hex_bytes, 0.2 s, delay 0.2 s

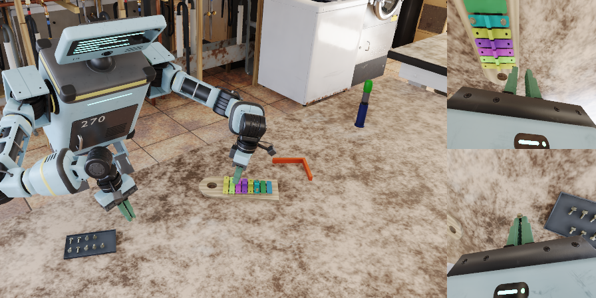R -262 844 968, 33 95 2, -71 26 -65, 4. L 67 817 1139, -19 98 0, -26 -5 -97, 16. Base. Camera 915, 1 53 85, 100 -3 0

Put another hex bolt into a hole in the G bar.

8426C981286C8A4670FFF7048CE7D77BD7598D2DA7800800800
